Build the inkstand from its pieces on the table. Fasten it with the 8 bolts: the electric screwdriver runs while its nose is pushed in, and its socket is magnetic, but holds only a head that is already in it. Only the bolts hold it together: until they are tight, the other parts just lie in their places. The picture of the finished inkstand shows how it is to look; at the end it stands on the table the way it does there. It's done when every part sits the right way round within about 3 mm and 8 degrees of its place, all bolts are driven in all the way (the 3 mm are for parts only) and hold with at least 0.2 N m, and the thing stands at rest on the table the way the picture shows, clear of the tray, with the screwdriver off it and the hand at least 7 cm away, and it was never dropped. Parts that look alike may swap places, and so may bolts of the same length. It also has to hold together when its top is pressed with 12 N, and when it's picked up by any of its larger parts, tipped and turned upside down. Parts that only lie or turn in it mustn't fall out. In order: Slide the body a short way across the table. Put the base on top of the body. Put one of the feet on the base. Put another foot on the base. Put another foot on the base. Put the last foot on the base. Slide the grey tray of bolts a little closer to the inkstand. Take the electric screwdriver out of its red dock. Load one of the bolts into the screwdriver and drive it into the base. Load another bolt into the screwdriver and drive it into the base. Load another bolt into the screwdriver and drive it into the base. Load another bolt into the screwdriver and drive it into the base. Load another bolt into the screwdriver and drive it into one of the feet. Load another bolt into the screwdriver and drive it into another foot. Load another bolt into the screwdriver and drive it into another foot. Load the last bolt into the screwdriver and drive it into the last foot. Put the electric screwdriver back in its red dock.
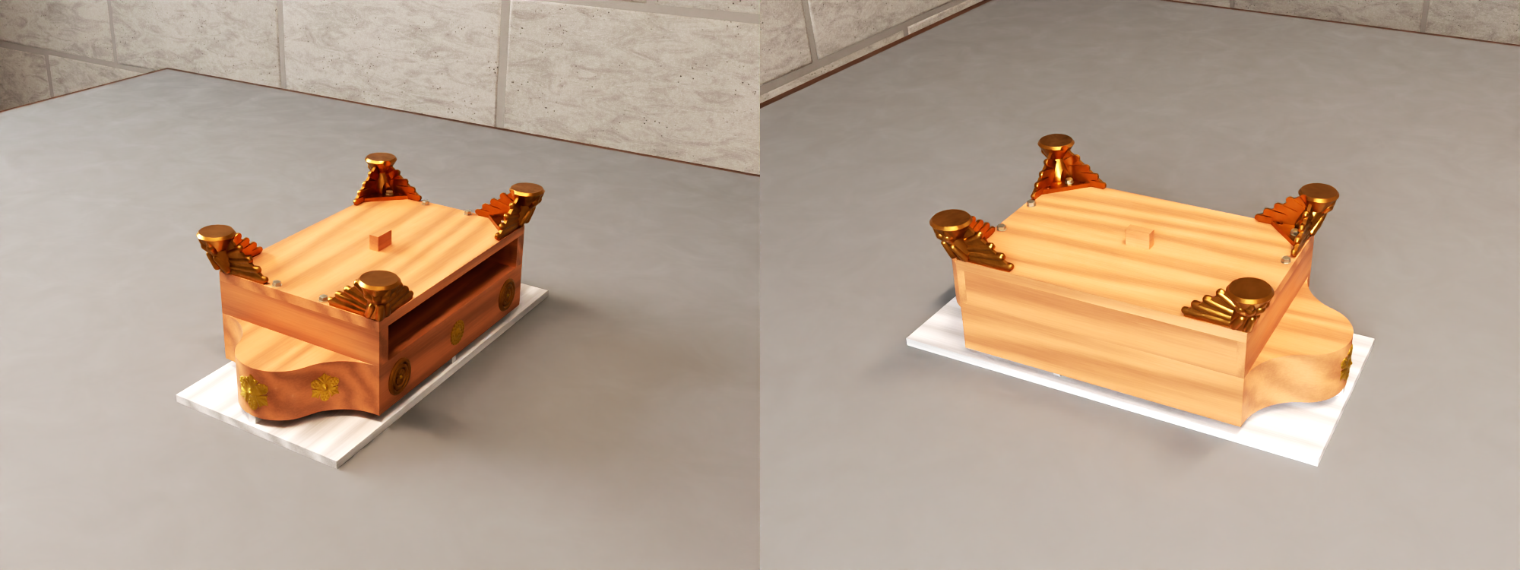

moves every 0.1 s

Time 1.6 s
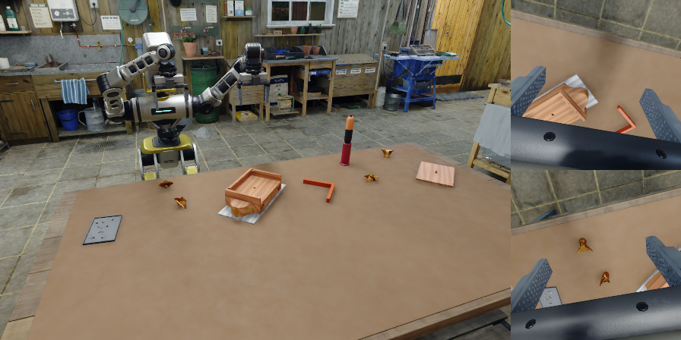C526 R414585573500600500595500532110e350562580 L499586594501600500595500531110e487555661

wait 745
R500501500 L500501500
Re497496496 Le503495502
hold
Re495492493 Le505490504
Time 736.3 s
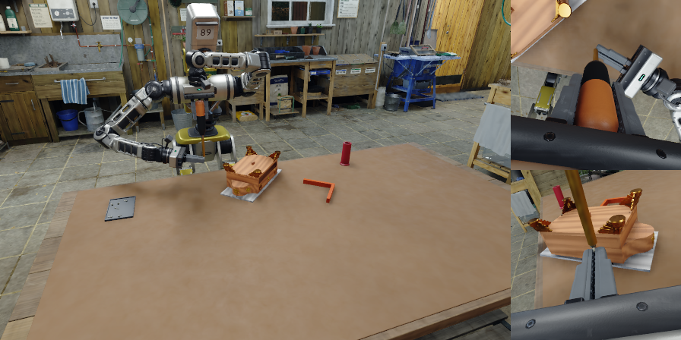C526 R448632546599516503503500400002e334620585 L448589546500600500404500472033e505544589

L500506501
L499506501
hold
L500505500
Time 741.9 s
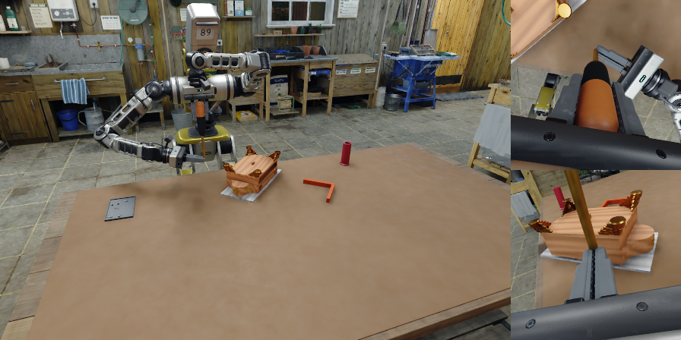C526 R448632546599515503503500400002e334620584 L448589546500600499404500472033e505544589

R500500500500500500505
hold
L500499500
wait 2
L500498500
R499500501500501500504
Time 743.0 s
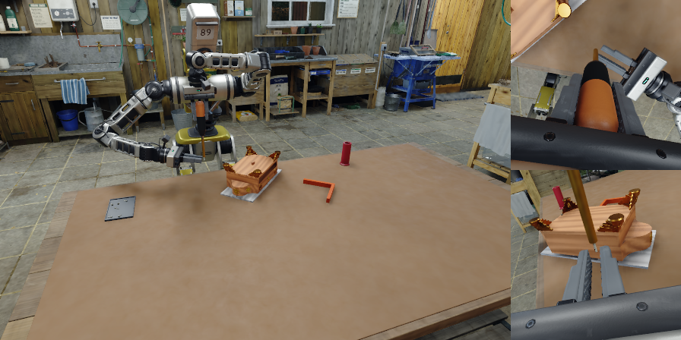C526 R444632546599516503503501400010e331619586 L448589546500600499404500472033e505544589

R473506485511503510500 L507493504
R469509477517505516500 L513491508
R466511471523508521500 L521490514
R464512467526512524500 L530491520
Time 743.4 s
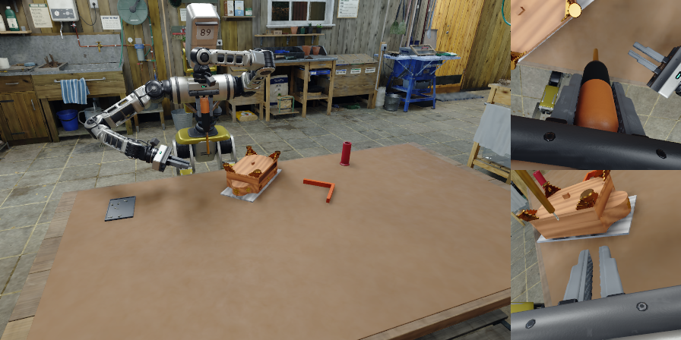C526 R431635537593536502492525403010e326607583 L453586549500600499404500472033e511542591

R463513465526515525500 L537494524
R464513464525517525500 L543495526
R466513463524519526500 L546495526
R465512463522521526500 L546496525
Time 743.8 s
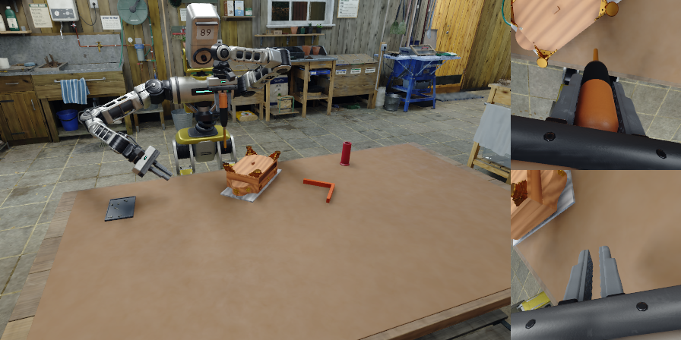C526 R415641521574567501457549424010e328599575 L471584560500600499404500472033e529542601

R463511464519523525504 L544498524e536504530
R462510465517526525500 L542498524
R461509466515527526497 L541497523
R462510466512528526500 L539501520
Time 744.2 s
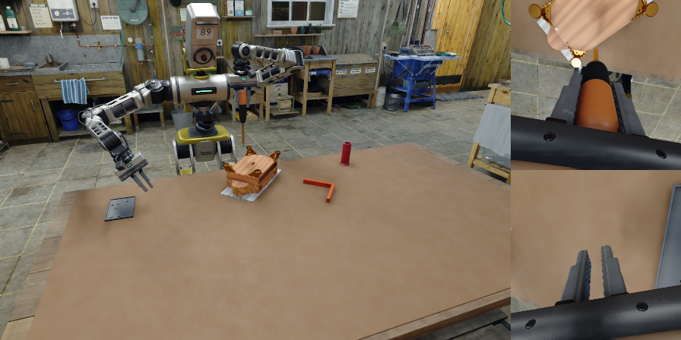C526 R399645506544590500417541461011e335595567 L489583570500600499404500472033e544545615

R463511466509529525500 L537505518
R465510468506528523500 L529510515
R468507472504525522500 L519513511
R475506479502520517500 L510515506
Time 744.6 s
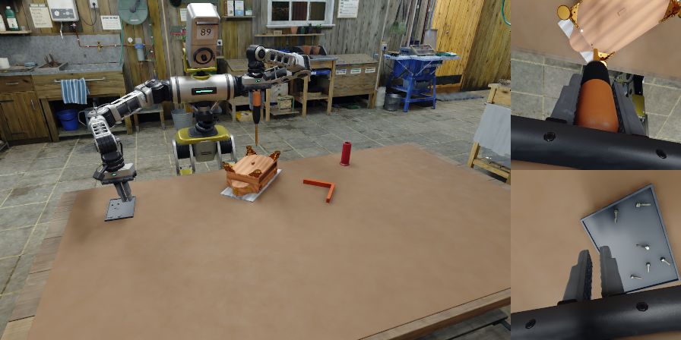C526 R383649493511599499401511502011e346592558 L502588577500600499404500472033e553551625

R484505485501513511504 L504515503
R492503492500507506500 L502512501
R498501497 L501508500
R500501500500500500497 L500504500
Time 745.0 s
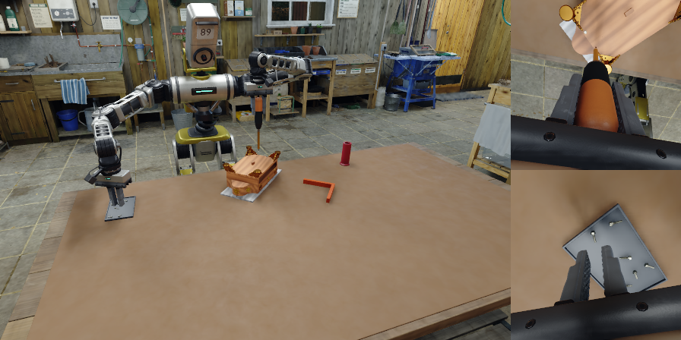C526 R378650488500600500401500516015e351591555 L504593577500600499404500472033e555554626

hold
L500499500
hold
R500500500
hold
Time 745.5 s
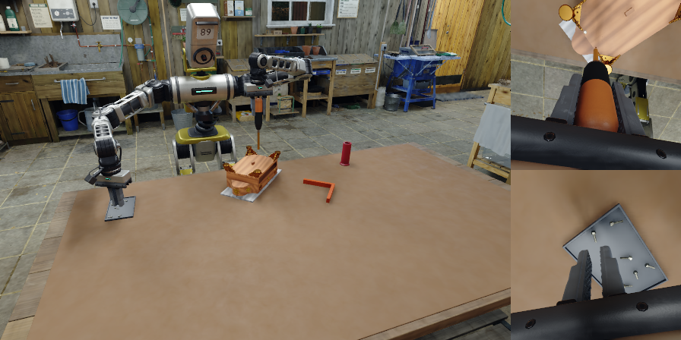C526 R379650489500600500401500515012e351592555 L503594577500600499404500472033e555554626

hold
hold
hold
hold
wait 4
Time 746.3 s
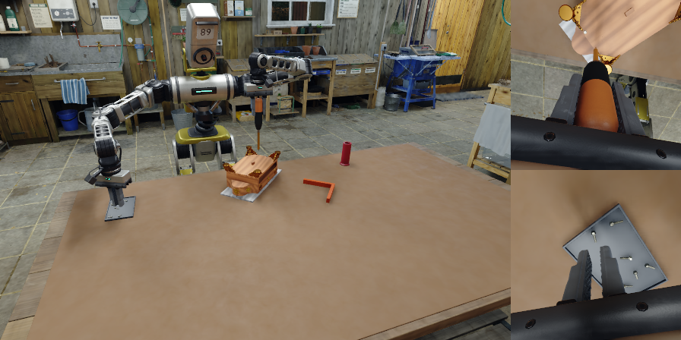C526 R379650488500600500401500515012e351592555 L503594577500600499404500472033e555554626

hold
hold
hold
hold
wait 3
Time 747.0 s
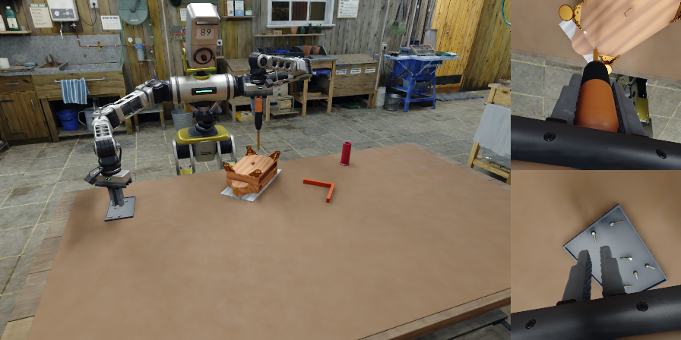C526 R379650488500600500401500515012e351592555 L503594577500600499404500472033e555554626

hold
hold
hold
hold
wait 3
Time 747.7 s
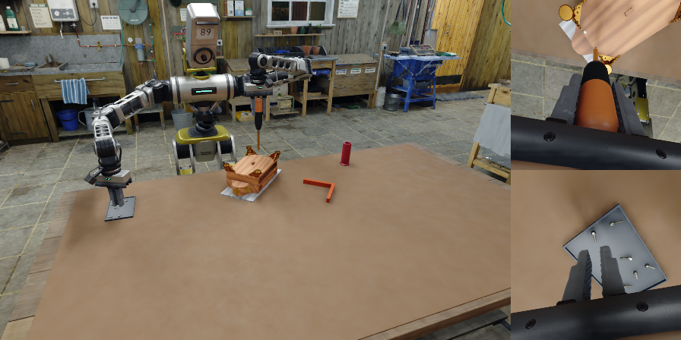C526 R379650488500600500401500515012e351592555 L503594577500600499404500472033e555554626

hold
hold
hold
hold
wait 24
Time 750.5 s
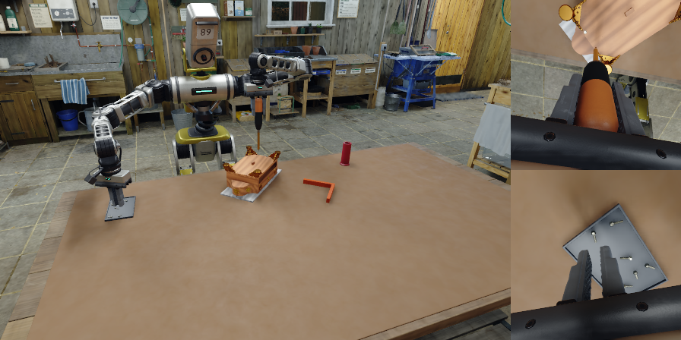C526 R379650488500600500401500515012e351592555 L503594577500600499404500472033e555554626

hold
hold
hold
hold
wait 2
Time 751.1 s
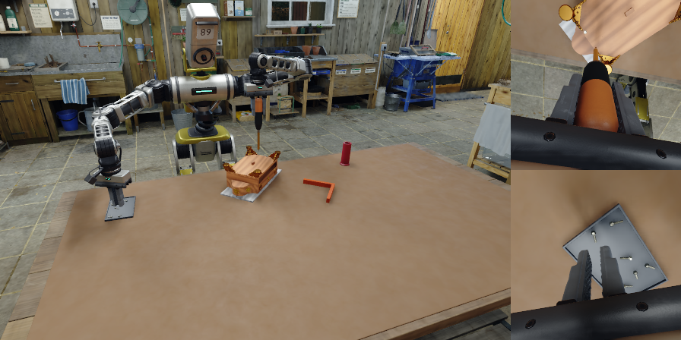C526 R379650488500600500401500515012e351592555 L503594577500600499404500472033e555554626

hold
hold
hold
hold
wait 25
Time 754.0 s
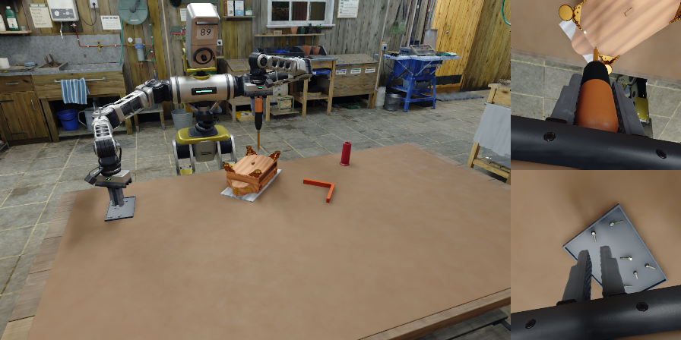C526 R379650488500600500401500515012e351592555 L503594577500600499404500472033e555554626

hold
hold
hold
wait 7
R500501500500500500503
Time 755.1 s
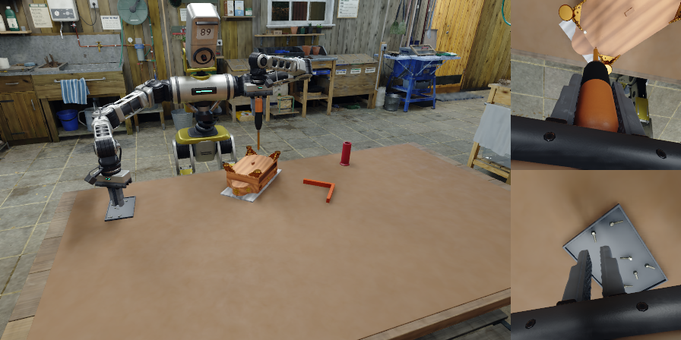C526 R379650488500600500401500515013e351592555 L503594577500600499404500472033e555554626

R500505500 L500501500
R499510500500500500494 L500502500
R499515499 L500504500
R499518498 L499505500e500499501
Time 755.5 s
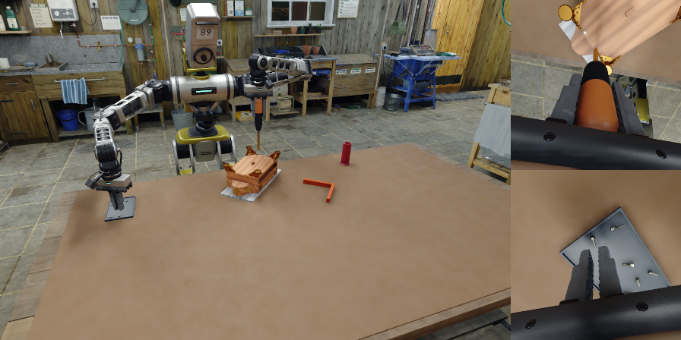C526 R378655488500600500401500515008e352593555 L503595577500600499404500472033e555555626

R499517500 L500505500
R500513501 L500505500
R500508501 L500504500
R501505500 L500502500
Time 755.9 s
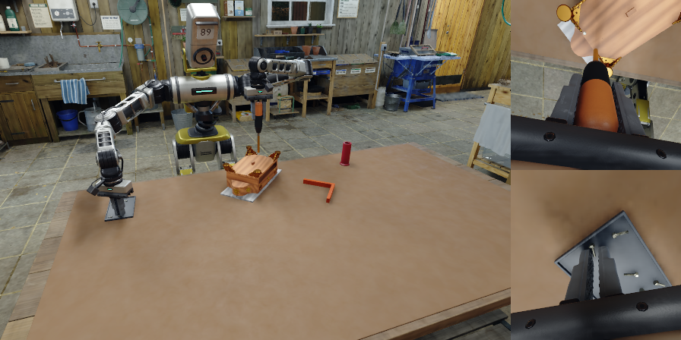C526 R378660488500600500401500515008e353596555 L503598577500600499404500472033e555555626

L500501501
R500500500500500500492 L499502501
hold
L499501499
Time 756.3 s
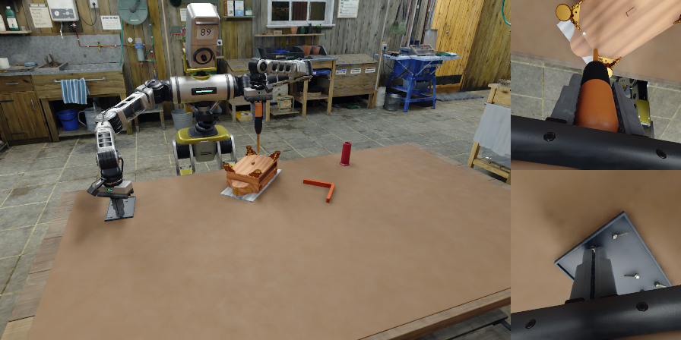C526 R378660488500600500401500515001e353596555 L503599578500600499404500472033e555556626

L500500498
L501499498
L501499499
L501499501
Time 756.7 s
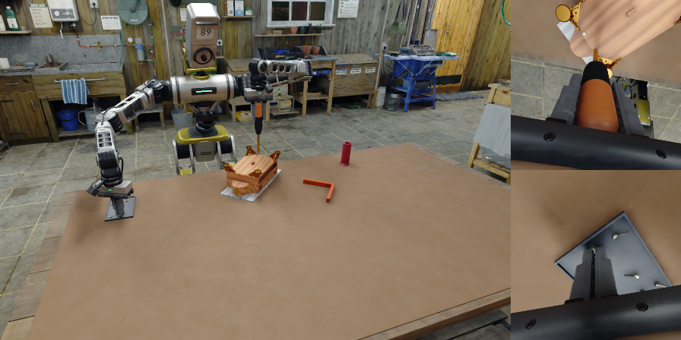C526 R378660488500600500401500515002e353596555 L503599577500600500404500472033e555556626

R500498500
R500497501 L499499501
R501495501 L499499500
R501494500
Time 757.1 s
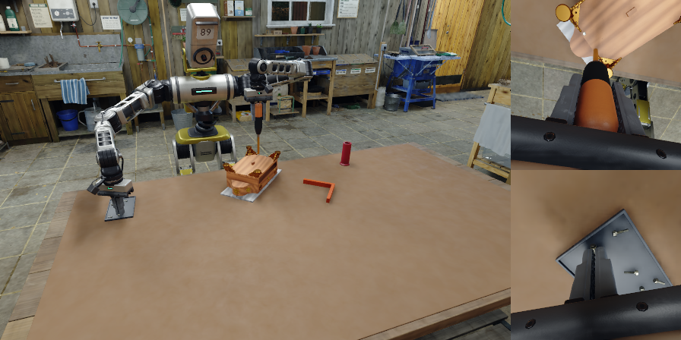C526 R379659489500600500401500515002e352595555 L503599577500600499404500472033e555556626

R500495500
R500497500
hold
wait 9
L500500500
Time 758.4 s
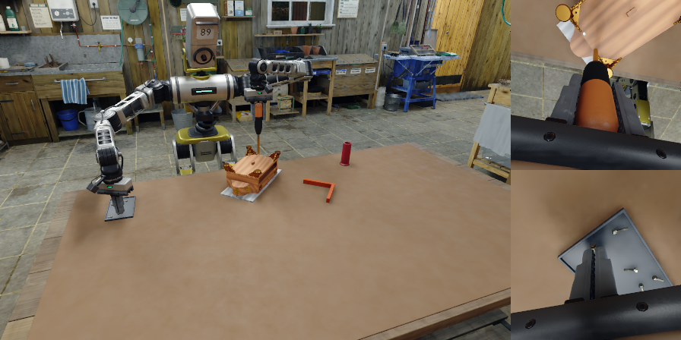C526 R379658488500600500401500515002e352595555 L503599577500600499404500472033e555556626

L500502500
L500504500
L500505500
L500507499
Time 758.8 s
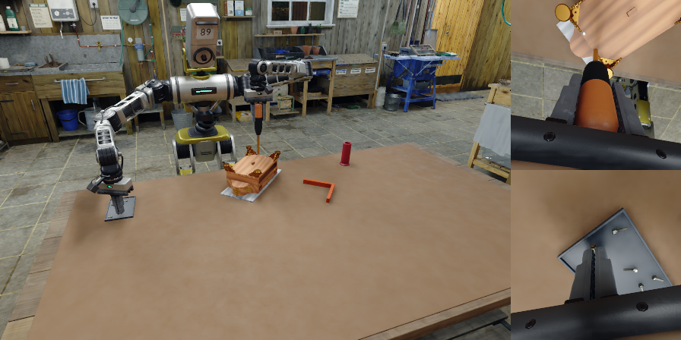C526 R379657488500600500401500515002e352595555 L503600577500600499404500472033e556556626

hold
hold
L501505500
hold
